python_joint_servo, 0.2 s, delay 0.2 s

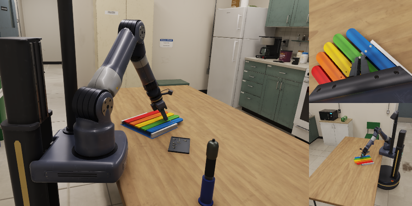R joints -64 53 84 -40 31 82, 365 463 43, 43 12 -90, 25 -97 -1, 6. Torso joints 472. Base. Camera 234 -770 522, 5 95 -30, 100 -4 4
arm.servo_j([-1.125, 0.927, 1.459, -0.695, 0.540, 1.437])
arm.gripper.move(0.006)
torso.move(0.472)
base.move(0.000, 0.000, 0.000)

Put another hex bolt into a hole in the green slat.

arm.servo_j([-1.124, 0.927, 1.458, -0.693, 0.541, 1.433])
arm.gripper.move(0.021)
